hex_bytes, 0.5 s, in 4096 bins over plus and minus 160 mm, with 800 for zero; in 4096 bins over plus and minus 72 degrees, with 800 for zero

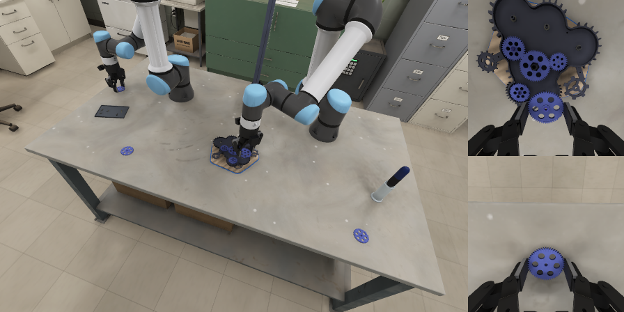R -620 775 1186, 0 100 0, 31 0 95, 55. L 102 705 660, 0 100 -1, 89 0 45, 55. Camera 796, 6 75 66, 100 -7 0

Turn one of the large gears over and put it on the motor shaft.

80080080080080080060BB6F9E881B801803BF56EE
